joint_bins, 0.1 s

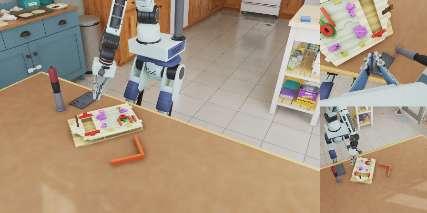R joints -19 37 -4 107 -29 34 -8, 540 50 101, 17 -28 -95, 71 -63 31, 6. Torso joints 344. Base. Camera 1338 923 773, -71 -46 -54, -54 84 0

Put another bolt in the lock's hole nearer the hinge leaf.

135 126 133 130 136 120 128 13 128 128 128 128
